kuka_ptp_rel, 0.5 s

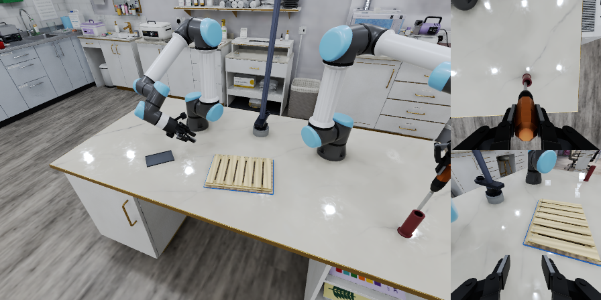R joints -21 -1 126 81 61 27, 373 -271 143, -39 68 -63, 87 50 0, 50. L joints -48 1 93 92 92 -51, 487 700 323, -3 0 -100, 5 100 0, 29. Camera 1223 292 805, -73 -32 -60, -39 92 -3

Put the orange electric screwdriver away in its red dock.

L: PTP_REL {A1 -0.26, A2 2.74, A3 9.67, A4 12.37, A5 0.04, A6 0.27}
L: GRIP(10.0)
